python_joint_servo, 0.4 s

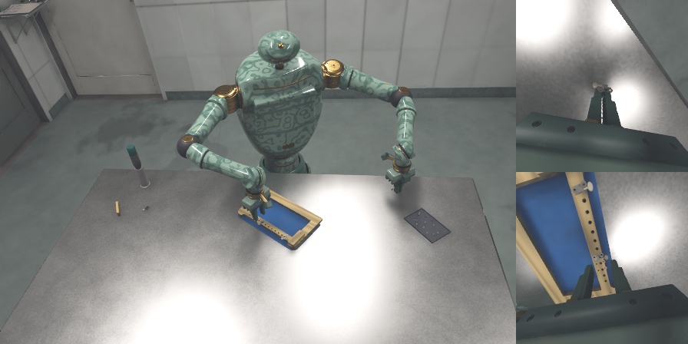R joints 99 46 -98 95 -122 98 -13, 533 -248 74, -4 0 -100, 54 -84 -2, 31. L joints 83 53 -85 84 -129 93 12, 551 352 13, 0 1 -100, -15 99 1, 4. Torso joints 238. Base. Camera 1630 -417 1282, -74 13 -66, 26 96 -11
right.servo_j([1.719, 0.799, -1.704, 1.655, -2.122, 1.705, -0.223])
right.gripper.move(0.031)
left.servo_j([1.445, 0.919, -1.487, 1.460, -2.250, 1.631, 0.207])
left.gripper.move(0.004)
torso.move(0.238)
base.move(0.000, 0.000, 0.000)

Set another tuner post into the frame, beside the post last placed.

right.servo_j([1.721, 0.811, -1.692, 1.687, -2.127, 1.688, -0.211])
right.gripper.move(0.033)
left.servo_j([1.461, 0.929, -1.487, 1.478, -2.250, 1.651, 0.204])
left.gripper.move(0.000)
